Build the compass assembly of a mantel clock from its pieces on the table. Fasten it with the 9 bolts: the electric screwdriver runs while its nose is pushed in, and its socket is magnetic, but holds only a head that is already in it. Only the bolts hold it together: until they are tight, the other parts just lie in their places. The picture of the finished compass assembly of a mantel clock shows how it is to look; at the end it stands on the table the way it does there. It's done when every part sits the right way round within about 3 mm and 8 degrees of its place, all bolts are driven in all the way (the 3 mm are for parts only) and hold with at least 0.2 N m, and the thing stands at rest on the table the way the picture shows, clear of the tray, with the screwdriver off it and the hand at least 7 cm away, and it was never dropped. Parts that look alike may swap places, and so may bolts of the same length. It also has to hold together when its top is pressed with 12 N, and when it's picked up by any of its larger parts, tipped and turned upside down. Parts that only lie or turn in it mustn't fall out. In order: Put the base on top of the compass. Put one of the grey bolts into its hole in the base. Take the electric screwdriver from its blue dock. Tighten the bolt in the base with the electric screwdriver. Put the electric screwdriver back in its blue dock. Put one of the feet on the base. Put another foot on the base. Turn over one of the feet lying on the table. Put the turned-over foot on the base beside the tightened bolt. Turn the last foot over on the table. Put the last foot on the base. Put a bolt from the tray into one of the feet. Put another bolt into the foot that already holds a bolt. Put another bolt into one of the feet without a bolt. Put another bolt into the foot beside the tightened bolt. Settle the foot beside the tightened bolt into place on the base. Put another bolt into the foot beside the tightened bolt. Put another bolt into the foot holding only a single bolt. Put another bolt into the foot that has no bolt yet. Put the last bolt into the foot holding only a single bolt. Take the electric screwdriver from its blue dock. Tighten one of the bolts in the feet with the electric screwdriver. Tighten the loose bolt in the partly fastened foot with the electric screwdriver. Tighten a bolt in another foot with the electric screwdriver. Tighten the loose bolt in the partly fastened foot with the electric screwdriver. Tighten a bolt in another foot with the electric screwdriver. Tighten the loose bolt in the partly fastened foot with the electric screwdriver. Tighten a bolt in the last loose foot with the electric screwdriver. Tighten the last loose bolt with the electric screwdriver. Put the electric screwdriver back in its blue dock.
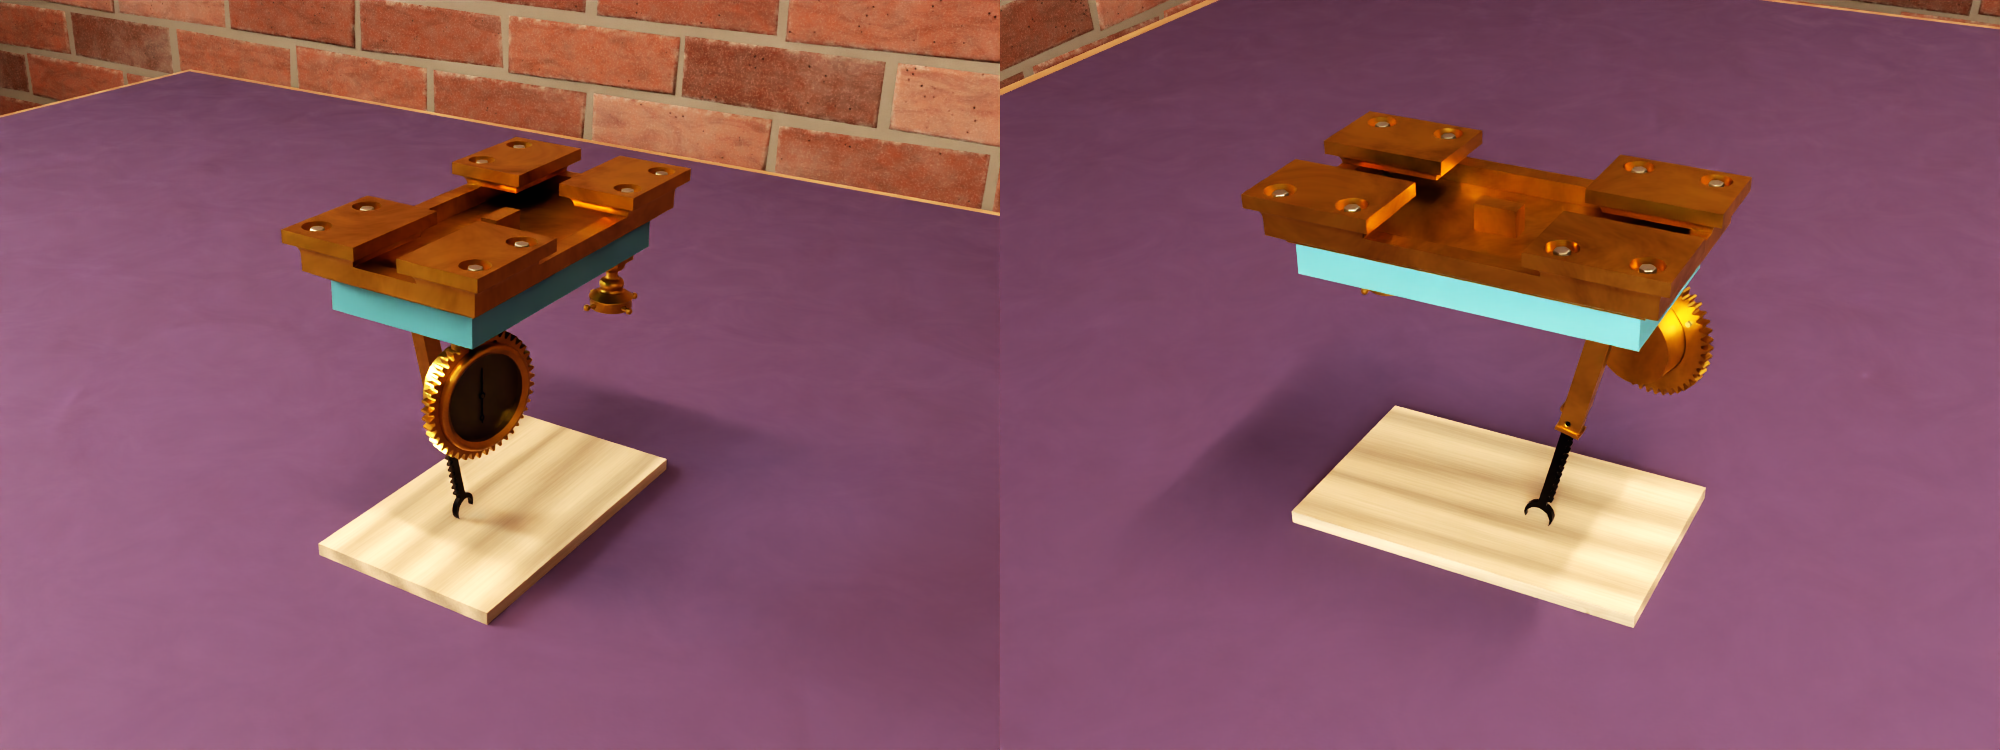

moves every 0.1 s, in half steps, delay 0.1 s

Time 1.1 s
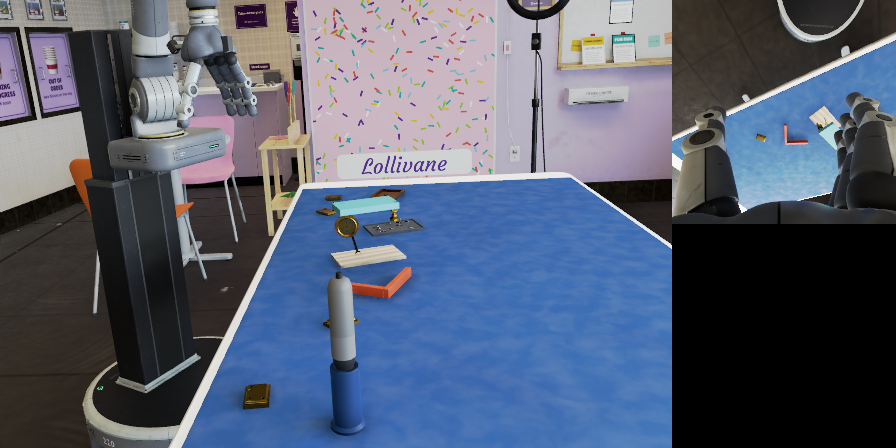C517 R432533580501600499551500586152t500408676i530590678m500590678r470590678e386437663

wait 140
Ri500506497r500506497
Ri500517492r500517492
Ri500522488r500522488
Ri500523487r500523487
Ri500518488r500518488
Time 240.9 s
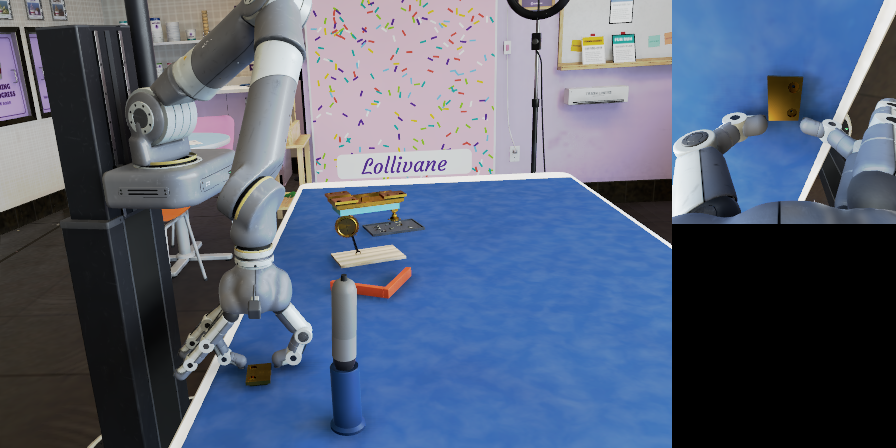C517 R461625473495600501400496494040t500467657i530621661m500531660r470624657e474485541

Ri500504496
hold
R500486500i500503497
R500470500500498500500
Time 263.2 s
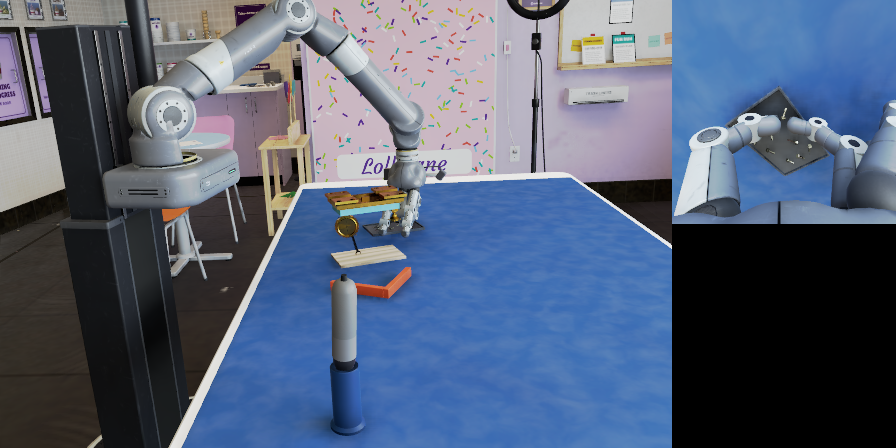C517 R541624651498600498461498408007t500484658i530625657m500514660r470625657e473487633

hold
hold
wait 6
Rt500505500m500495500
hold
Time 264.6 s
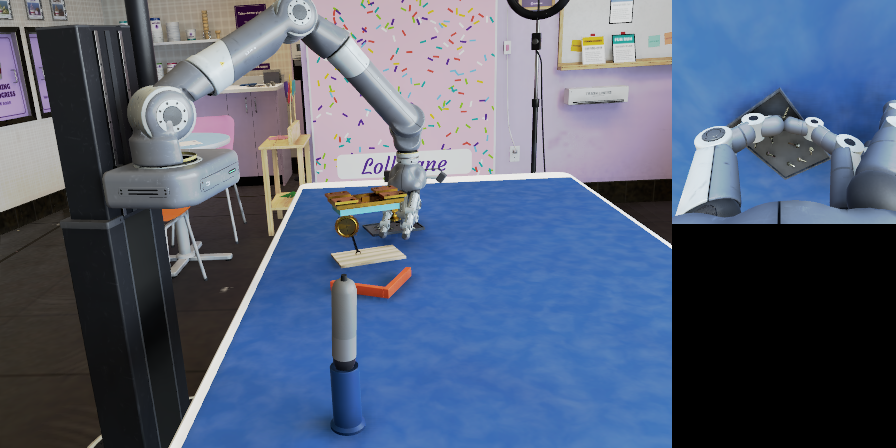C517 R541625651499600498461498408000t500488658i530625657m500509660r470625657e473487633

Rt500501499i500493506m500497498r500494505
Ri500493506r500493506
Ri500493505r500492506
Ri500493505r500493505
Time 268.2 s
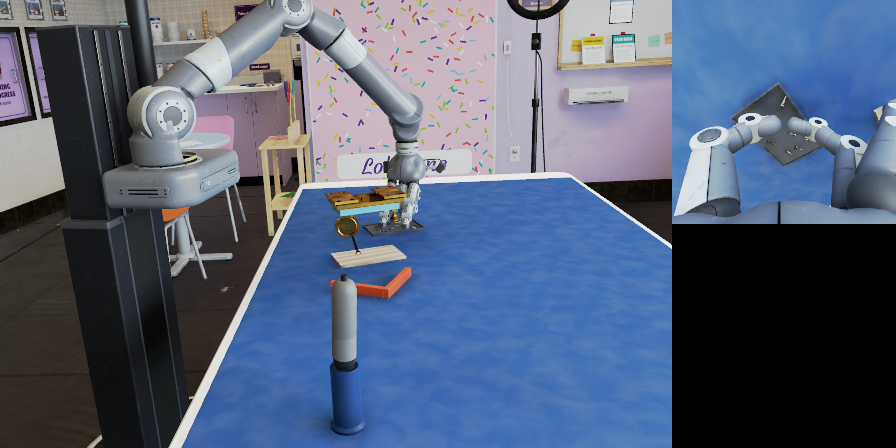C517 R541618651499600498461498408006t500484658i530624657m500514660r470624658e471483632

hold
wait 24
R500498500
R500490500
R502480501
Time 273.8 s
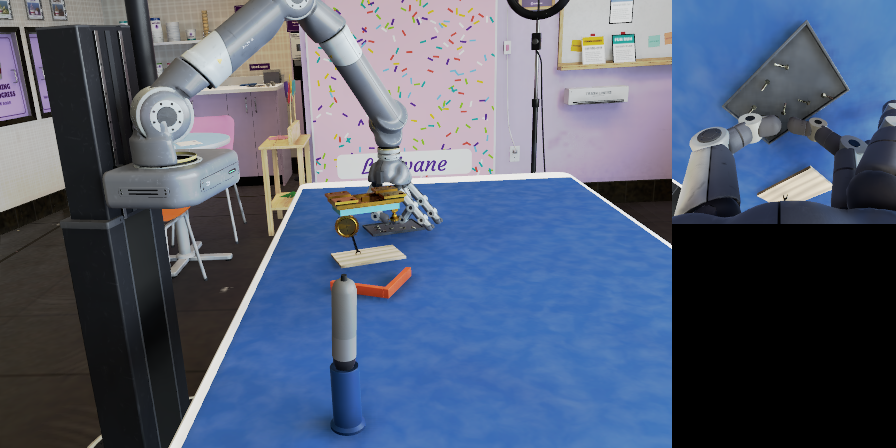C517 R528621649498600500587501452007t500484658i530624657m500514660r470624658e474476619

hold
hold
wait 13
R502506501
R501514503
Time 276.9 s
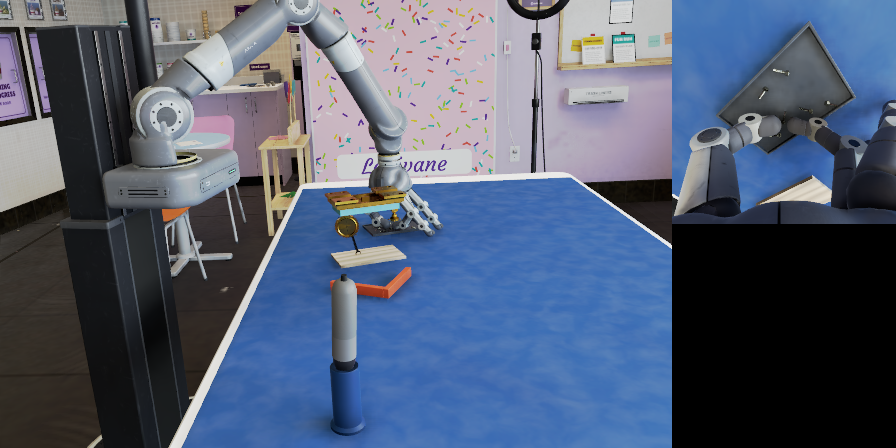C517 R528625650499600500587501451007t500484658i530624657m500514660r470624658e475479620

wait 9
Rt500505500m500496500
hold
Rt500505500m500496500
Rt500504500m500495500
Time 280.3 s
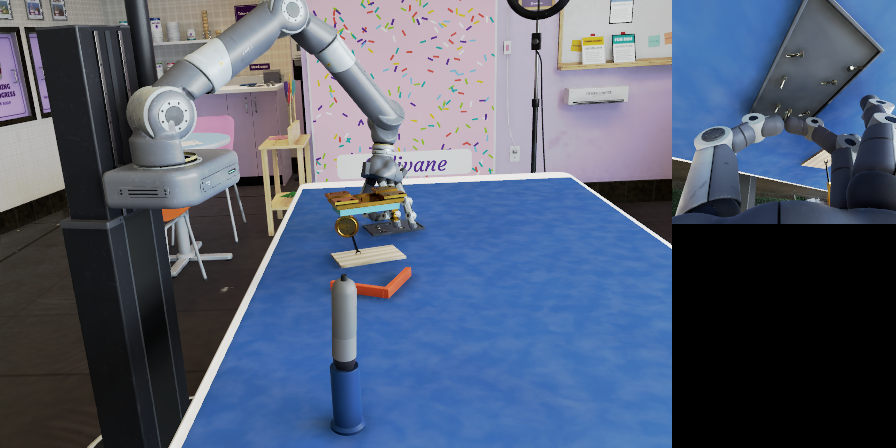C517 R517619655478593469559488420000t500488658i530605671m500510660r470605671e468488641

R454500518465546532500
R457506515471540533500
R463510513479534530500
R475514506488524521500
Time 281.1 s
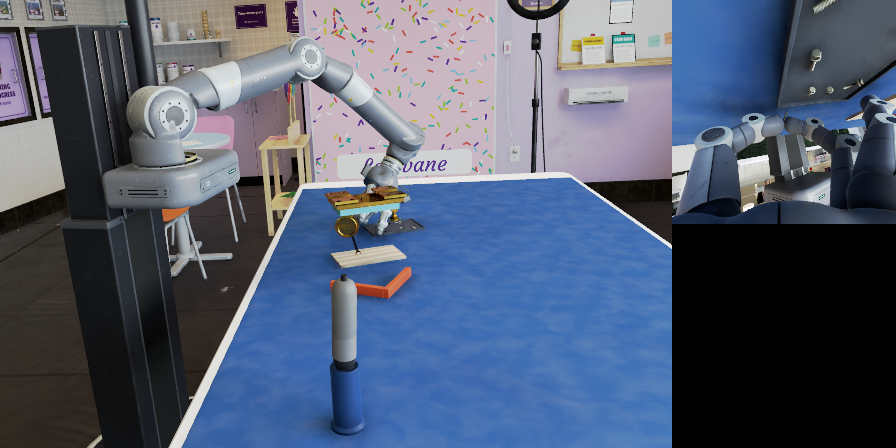C517 R506622659443573463533480408000t500488658i530605671m500510660r470605671e476512646

R500500500
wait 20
R503502499
R507504499
R512504499
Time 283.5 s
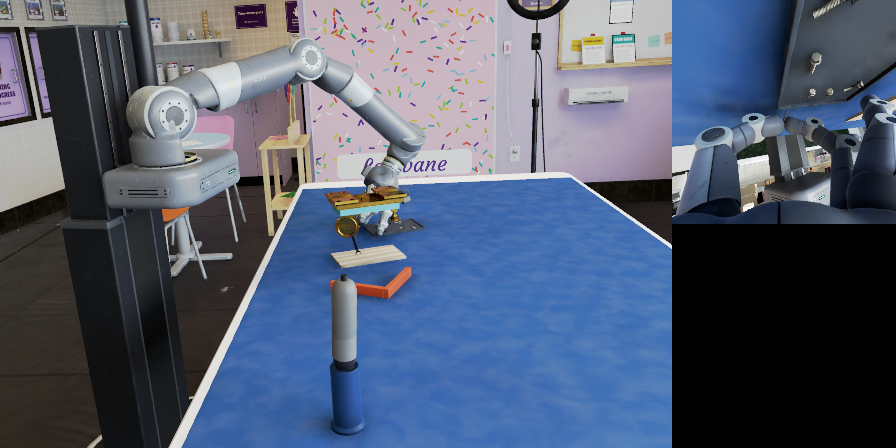C517 R507623659443573463533480408000t500488658i530605671m500510660r470605671e476513646

R512502499
R511500501
R510498502
R512496503
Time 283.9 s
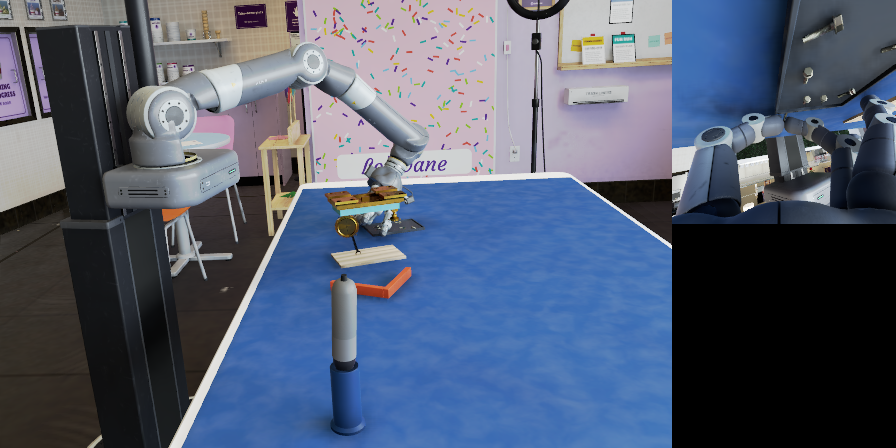C517 R509623659442573463533480408000t500488658i530605671m500510660r470605670e477516645

R512494503
R509494504
R509496504
R506498501
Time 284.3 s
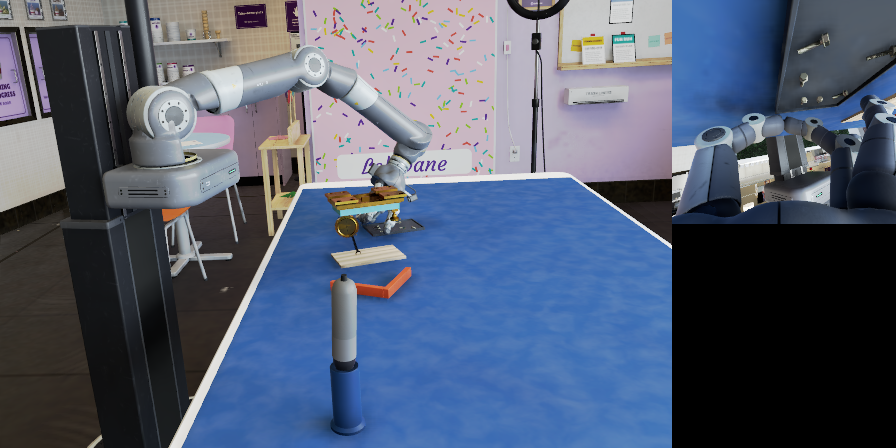C517 R511622660443573463533480408000t500488658i530605671m500509659r470605670e478518645

hold
R498494499
R492486498
R486478496502502496500
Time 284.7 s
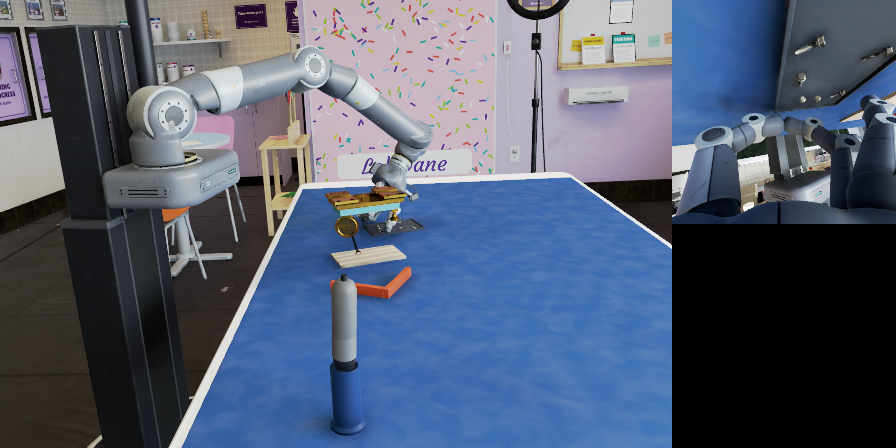C517 R511620660443573464533480408000t500488658i530605671m500509659r470605670e478516645

R483472494503502493500
R485468491508504484500
R488470488514506471500
R489472486519508465500t500503498
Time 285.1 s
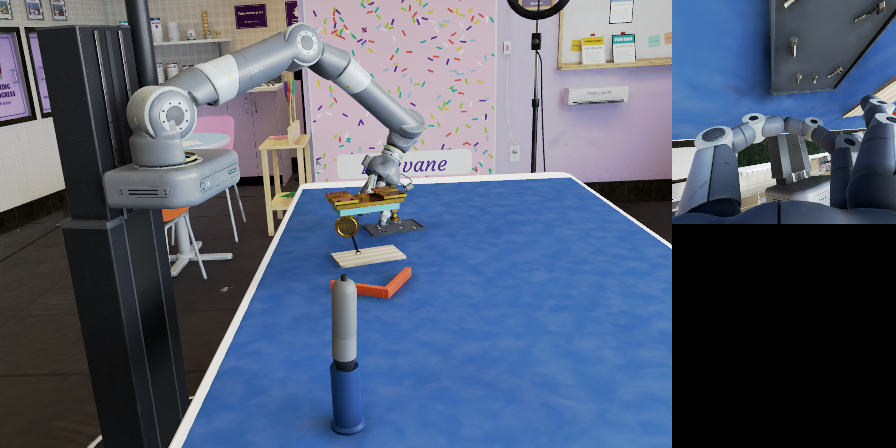C517 R508615658452582470528482406000t500488658i530605671m500509659r470605670e472497644

R489472481522508462500e439378476
R493474477524506458500e422386483
R493474477524506458500e415400484
R492474479521504459500
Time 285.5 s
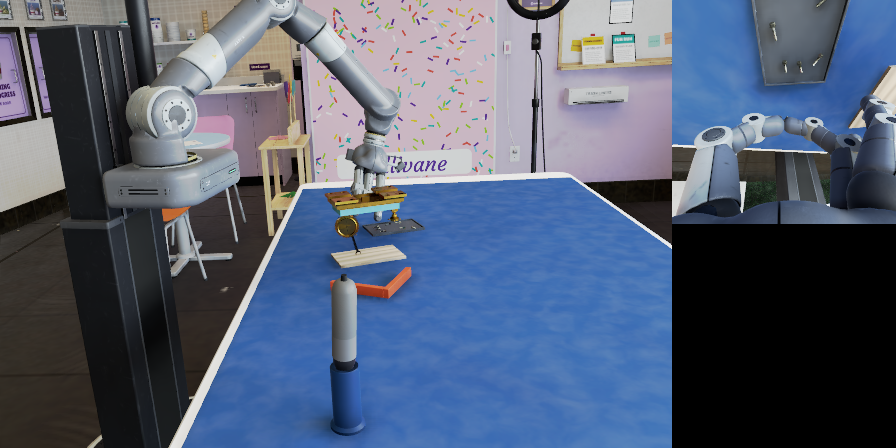C517 R506610654477597488518493402000t500488658i530605671m500509659r470605670e456473639

R494476480520502463500
R496484485515500472500
R499492493508500484500
R500498500503500493500
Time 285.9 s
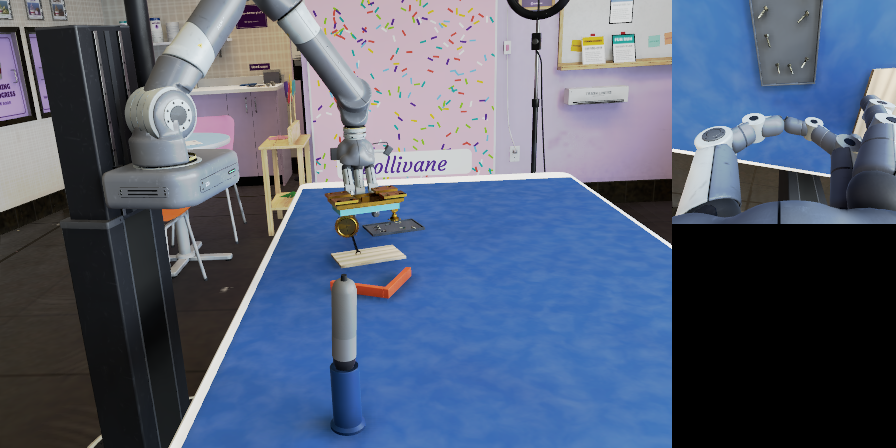C517 R506606651498600500516500401000t500488658i530605671m500509659r470605670e447461632

Rm500498499
hold
hold
hold
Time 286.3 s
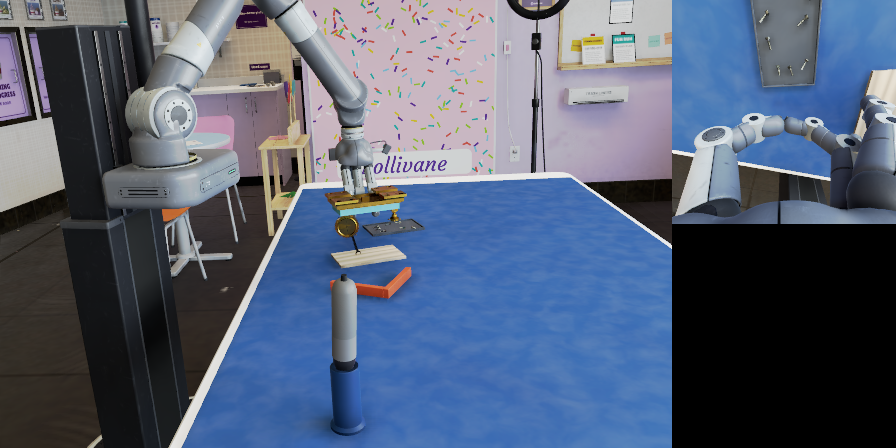C517 R506606651499600500516501401000t500488658i530605671m500509660r470605670e447461632

hold
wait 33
R500496500
R500488500
R498476499
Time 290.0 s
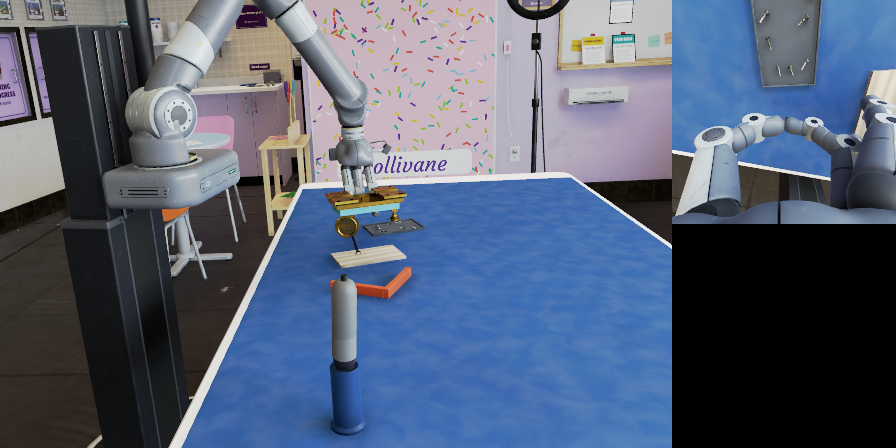C517 R506605651499600500517501401000t500488658i530605671m500509660r470605670e446460631

R497456501
R499438502
R498428499
R499426497
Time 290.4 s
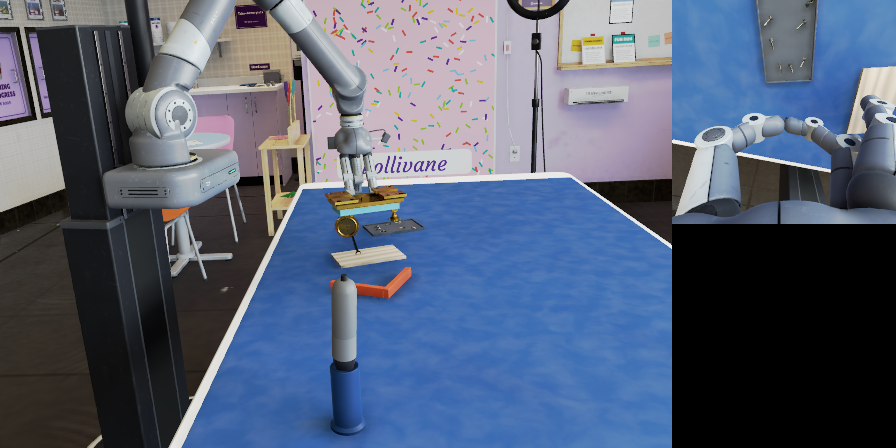C517 R506594651500600501516501401000t500488658i530605671m500509660r470605670e440454627

R502428496
R500434491500496500500
R494448471502486501500
R489464444504476500500
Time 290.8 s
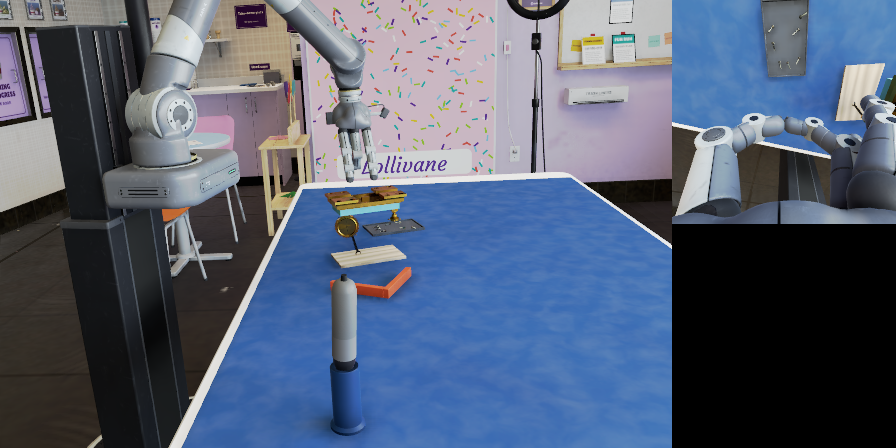C517 R505579650500600501519501402000t500488658i530605671m500509660r470605670e433448619

R484480415510466498500
R481494394512458499500
R480500387513456501500
R483502390513456501500
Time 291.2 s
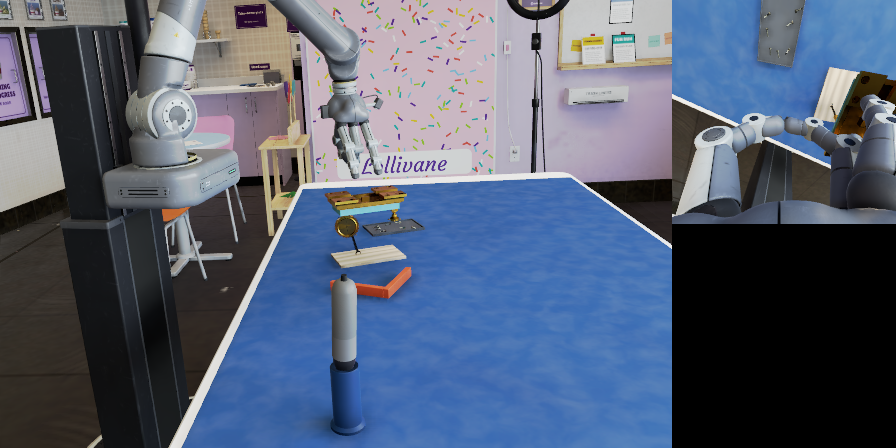C517 R502576630500600509546508411000t500489658i530605671m500509660r470605670e429442603

R486498398511454501500
R486494403510454502500
R483492399511454505500m500497498
R483494395511454505500
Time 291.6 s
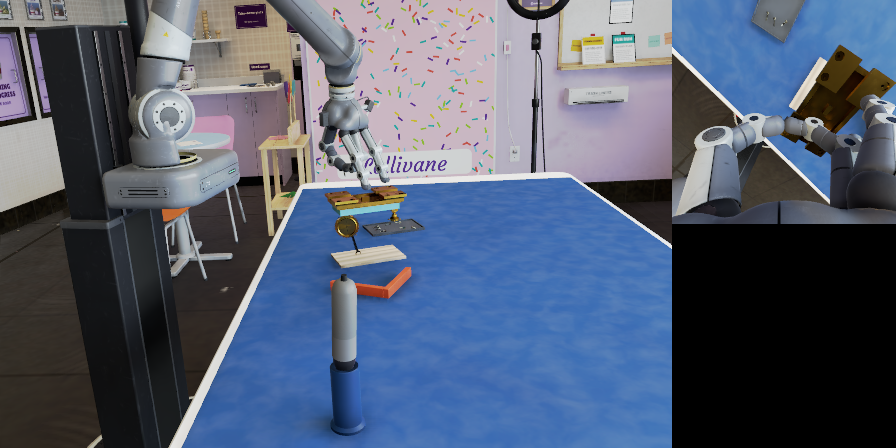C517 R498575607494598517573516433000t500489657i530605671m500509660r470605670e429441593

R485498400511458505500
R489506420508464506500
R495520449505474504500
R498530475501486503500
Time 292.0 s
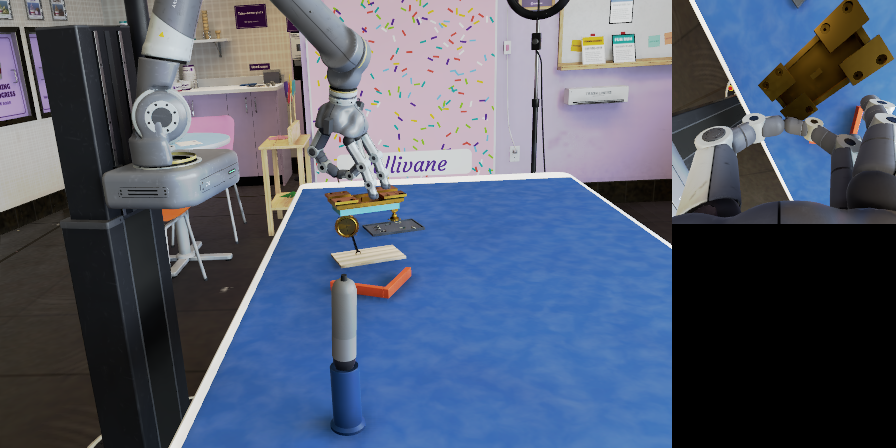C517 R495575588486596522588523459000t500489657i530605671m500509659r470605670e435442589

R498530490e528510511
R499522497
R500512500
hold
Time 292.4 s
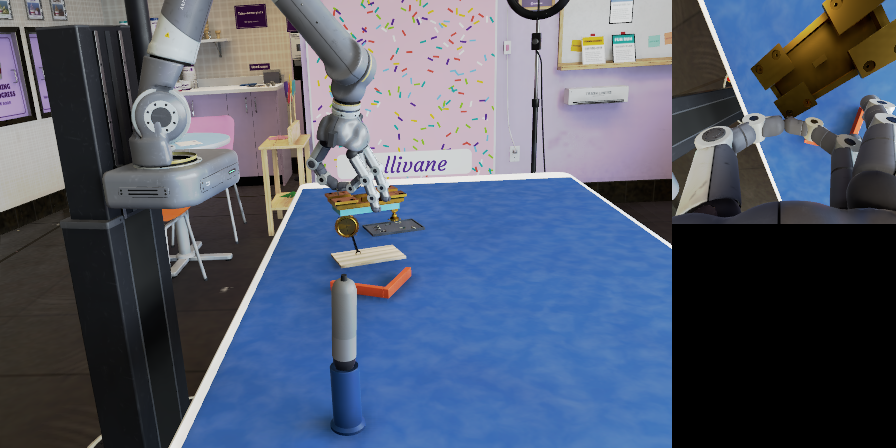C517 R495581586484596522590524463000t500489657i530605671m500509659r470605670e440444591

hold
hold
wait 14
R499502502
R499506502
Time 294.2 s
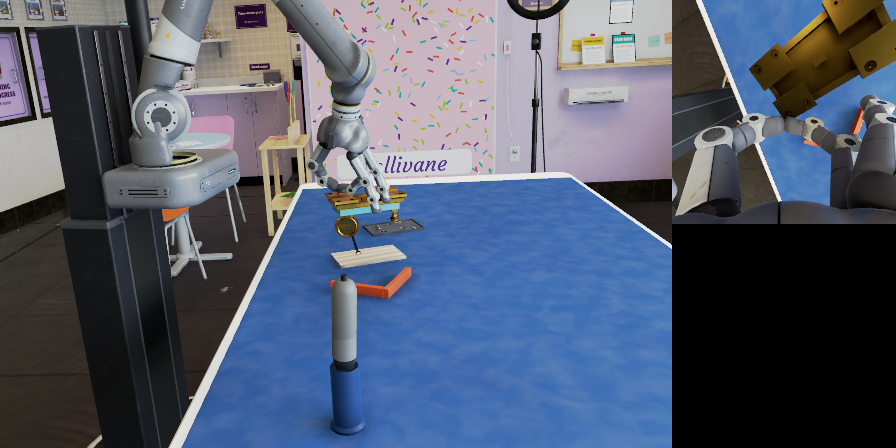C517 R495581586484596521590523462000t500489657i530605671m500509659r470605670e439444591

R499510502
R502512501
R502508501
hold
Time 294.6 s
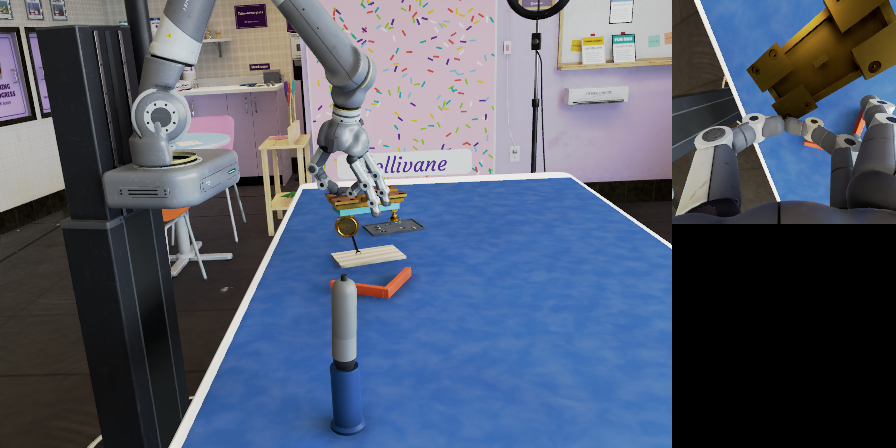C517 R495583586484596521590523462000t500489657i530605671m500509659r470605670e441445591

hold
hold
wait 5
R502500501497500501500
hold
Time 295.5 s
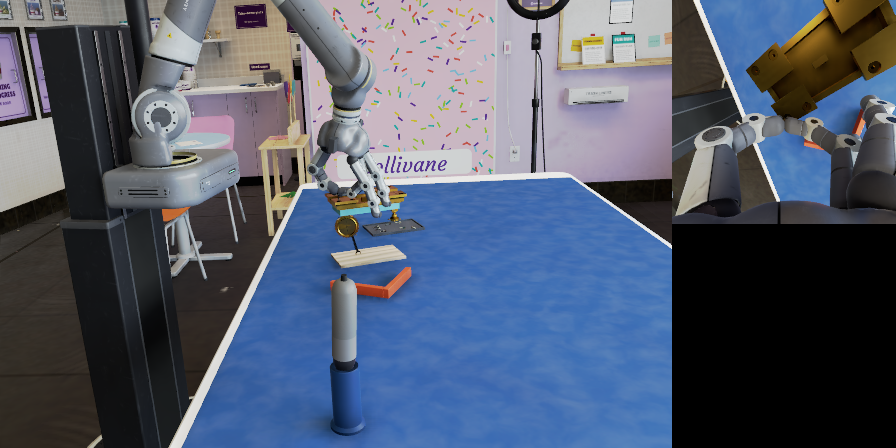C517 R495583586484596521590523462000t500489657i530605671m500509659r470605670e441445591

hold
hold
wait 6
R499500497504500497500
R499500497505500498500
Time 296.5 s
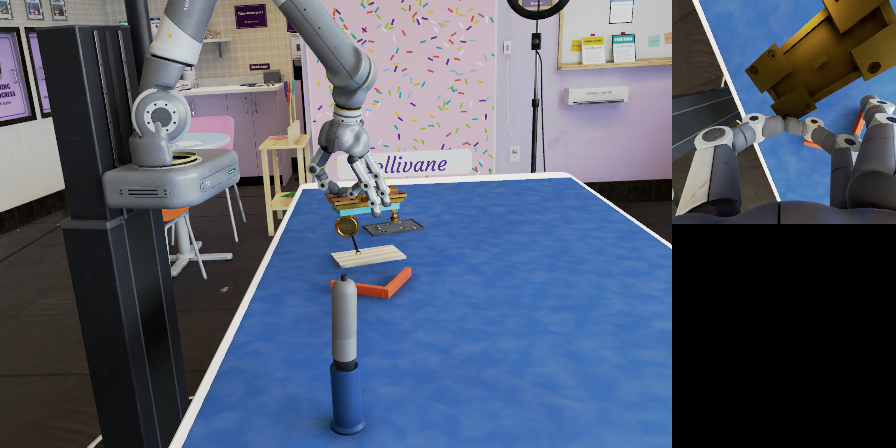C517 R495583586484596521590523462000t500489657i530605671m500509659r470605670e441445591

R499500497503500499500
hold
hold
hold
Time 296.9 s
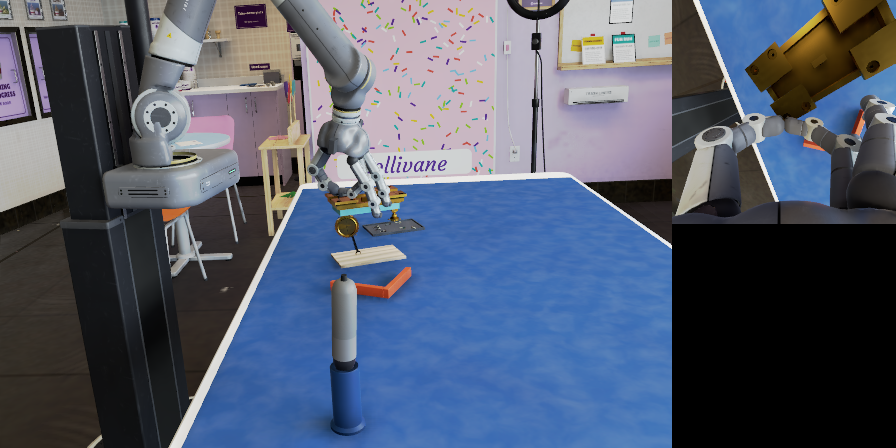C517 R495583586485596522590523463000t500489657i530605671m500509659r470605670e441445591

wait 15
R500502500
R500508500
R500510500e498510499
hold
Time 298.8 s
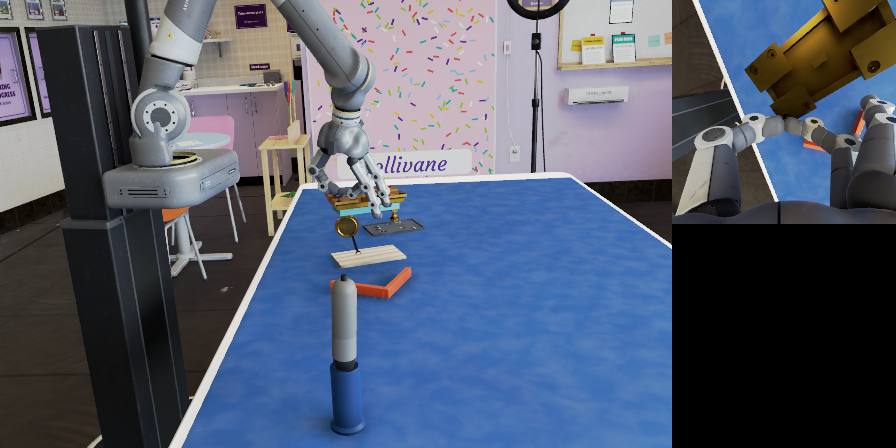C517 R495584586485596522590523463000t500489657i530605671m500509659r470605670e442446591

hold
Rt500502499m500497499
hold
hold
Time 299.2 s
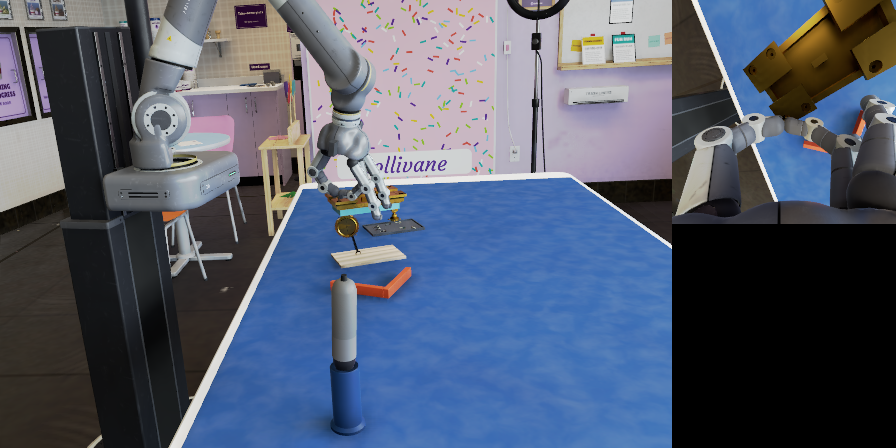C517 R495585586485596522590523462000t500488657i530605671m500509659r470605670e441446591

hold
hold
hold
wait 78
Rm500496499
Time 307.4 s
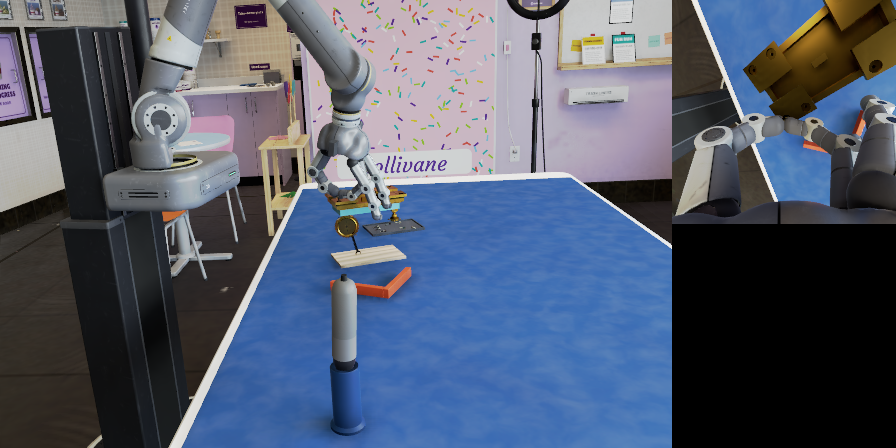C517 R495585586485596522590523462000t500488657i530605671m500509659r470605670e441446591

hold
hold
hold
hold
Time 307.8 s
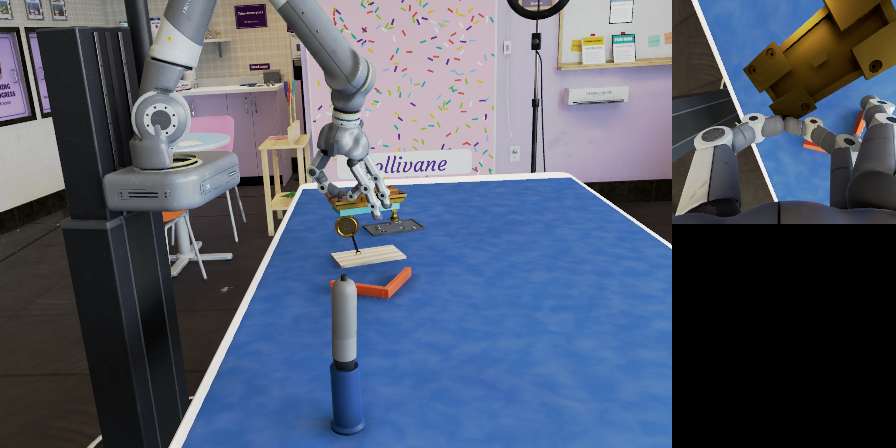C517 R495585586485596522590523462000t500488658i530605671m500509659r470605670e441446591

R500498500
R500494500e502492501
R500490500
Rm500497498
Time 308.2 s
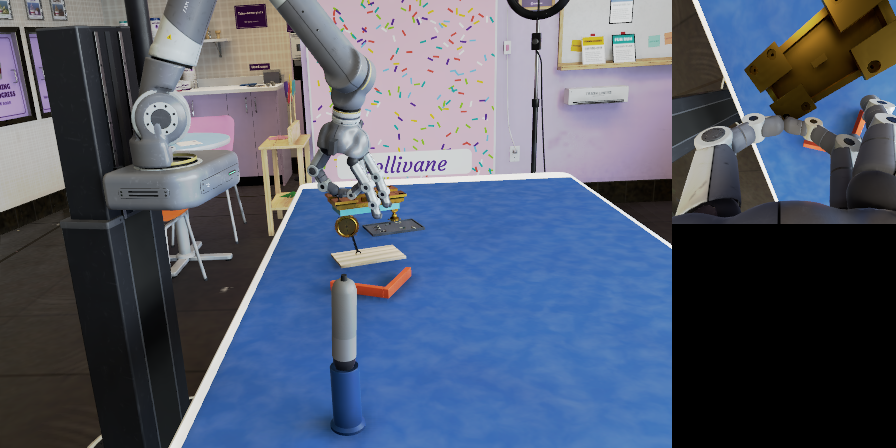C517 R495583586485596522590523462000t500488658i530605671m500509659r470605670e441445591

hold
hold
hold
hold
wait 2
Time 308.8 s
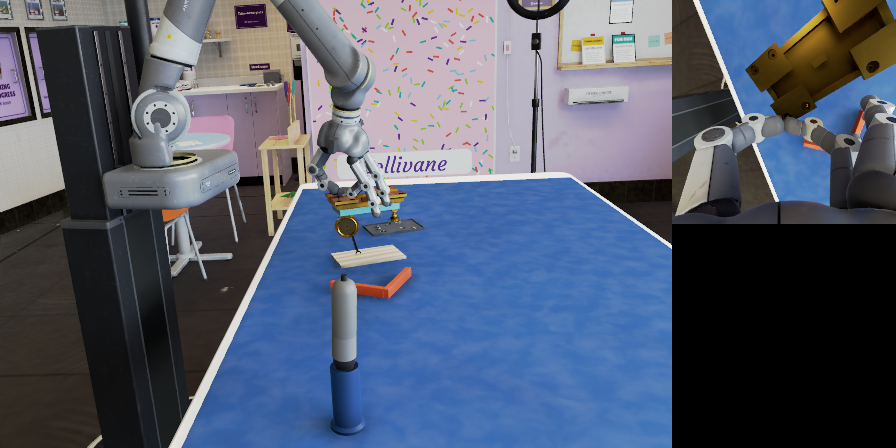C517 R495583586485596522590523462000t500488658i530605671m500509659r470605670e441445591

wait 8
R500502500
R498502499
R498502499
hold
hold
hold
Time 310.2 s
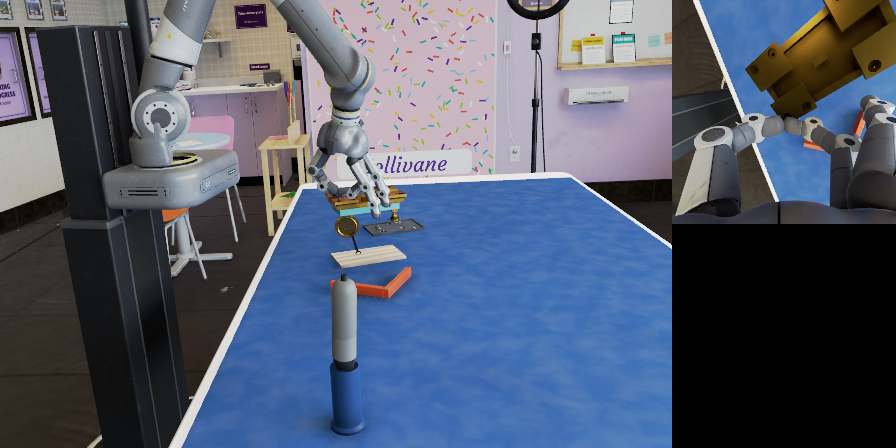C517 R495584586485596522590523462000t500488658i530605671m500509659r470605670e441445591

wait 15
R500502500
R500506500
R500510500
Re499508502
hold
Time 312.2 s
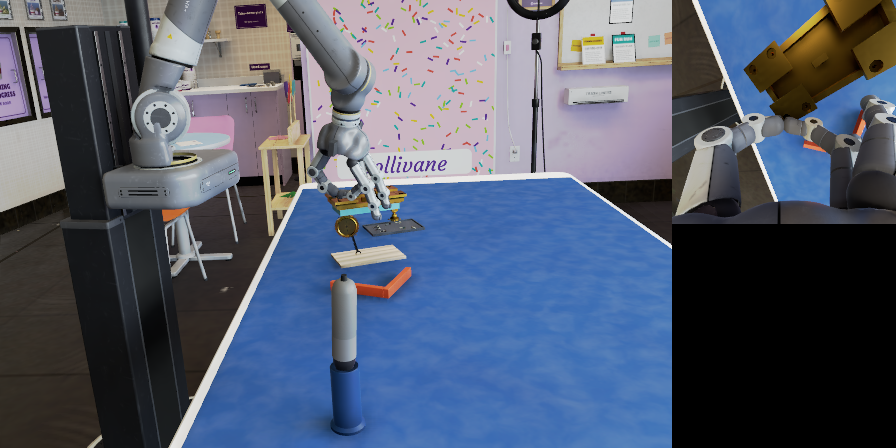C517 R495585586485596522590523462000t500488658i530605671m500509659r470605670e442446591

hold
hold
hold
hold
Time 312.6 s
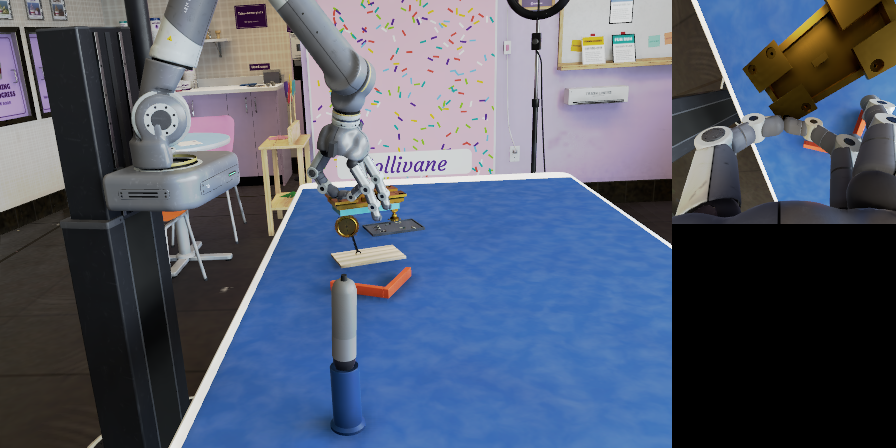C517 R495585586485596522590523462000t500488658i530605671m500509659r470605670e441446591

hold
hold
hold
hold
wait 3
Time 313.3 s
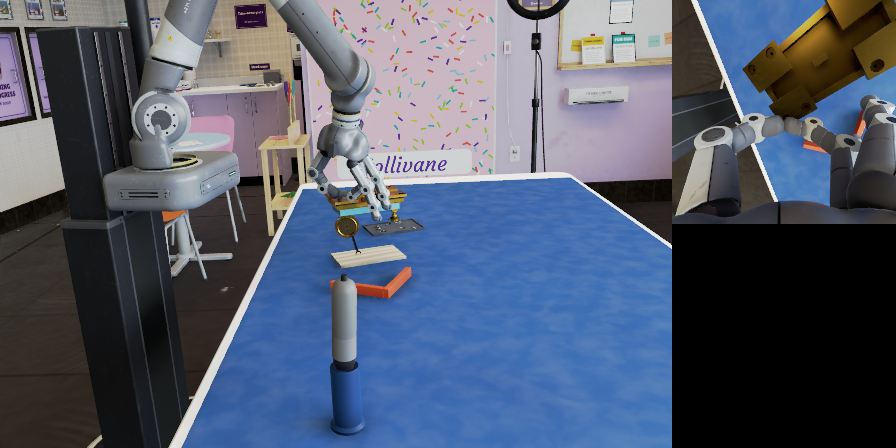C517 R495585586485596522590523462000t500488658i530605671m500509659r470605670e441446591

hold
hold
hold
hold
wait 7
